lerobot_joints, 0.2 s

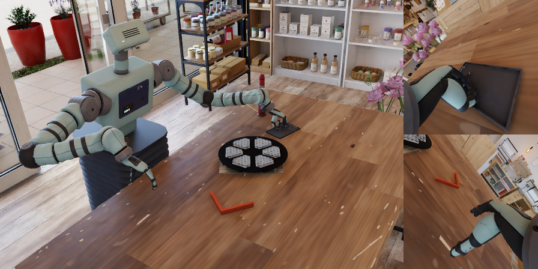R joints 19 81 -3 130 86 -81 62, 454 -319 149, 1 0 -100, 98 17 1, 81, tips 13 -11 103, 18 87 105, 3 89 105. L joints 28 43 14 76 52 -78 57, 572 528 0, 14 -21 -97, -75 -66 4, 0, tips 15 -34 89, 16 -46 90, 6 -37 56. Torso joints 183. Base. Camera 1399 -1148 1007, -55 69 -48, 80 59 -7
{"right_j1.pos": 19.0, "right_j2.pos": 81.3, "right_j3.pos": -2.9, "right_j4.pos": 130.0, "right_j5.pos": 86.1, "right_j6.pos": -81.0, "right_j7.pos": 61.8, "right_grip.pos": 100, "right_thumb_x.pos": 13.0, "right_thumb_y.pos": -10.5, "right_thumb_z.pos": 103.0, "right_index_x.pos": 17.6, "right_index_y.pos": 87.4, "right_index_z.pos": 104.8, "right_middle_x.pos": 3.1, "right_middle_y.pos": 89.1, "right_middle_z.pos": 105.3, "left_j1.pos": 27.7, "left_j2.pos": 42.5, "left_j3.pos": 14.0, "left_j4.pos": 76.4, "left_j5.pos": 51.6, "left_j6.pos": -78.4, "left_j7.pos": 57.5, "left_grip.pos": 0, "left_thumb_x.pos": 14.9, "left_thumb_y.pos": -34.1, "left_thumb_z.pos": 88.9, "left_index_x.pos": 15.8, "left_index_y.pos": -45.6, "left_index_z.pos": 90.4, "left_middle_x.pos": 5.6, "left_middle_y.pos": -36.7, "left_middle_z.pos": 56.2, "t1.pos": 182.8, "forward.pos": 0.0, "left.pos": 0.0, "turn_left.pos": 0.0}

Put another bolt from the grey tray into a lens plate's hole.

{"right_j1.pos": 19.0, "right_j2.pos": 81.3, "right_j3.pos": -2.9, "right_j4.pos": 130.0, "right_j5.pos": 86.1, "right_j6.pos": -81.0, "right_j7.pos": 61.8, "right_grip.pos": 100, "right_thumb_x.pos": 13.2, "right_thumb_y.pos": -10.6, "right_thumb_z.pos": 103.0, "right_index_x.pos": 17.6, "right_index_y.pos": 88.8, "right_index_z.pos": 104.0, "right_middle_x.pos": 3.1, "right_middle_y.pos": 89.3, "right_middle_z.pos": 105.2, "left_j1.pos": 26.7, "left_j2.pos": 46.5, "left_j3.pos": 10.0, "left_j4.pos": 76.7, "left_j5.pos": 55.2, "left_j6.pos": -76.5, "left_j7.pos": 60.2, "left_grip.pos": 0, "left_thumb_x.pos": 14.9, "left_thumb_y.pos": -34.5, "left_thumb_z.pos": 89.3, "left_index_x.pos": 15.9, "left_index_y.pos": -44.6, "left_index_z.pos": 89.4, "left_middle_x.pos": 5.6, "left_middle_y.pos": -36.7, "left_middle_z.pos": 56.8, "t1.pos": 182.6, "forward.pos": 0.0, "left.pos": 0.1, "turn_left.pos": 0.0}
